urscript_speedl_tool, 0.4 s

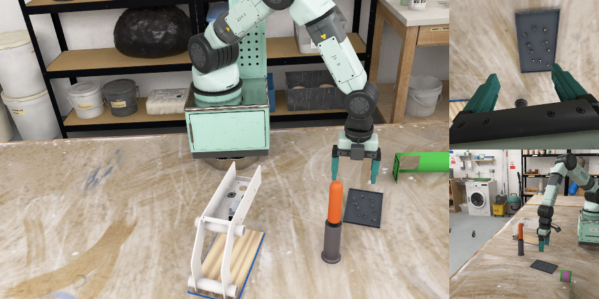R 290 698 927, -1 100 -2, 97 1 -24, 88. Camera 1579, -4 54 84, 100 8 0

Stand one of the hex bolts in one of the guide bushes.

speedl(in_tool([0.043, 0.096, 0.085, -0.01, 0.04, -0.70]), a=5)
rq_move(6)
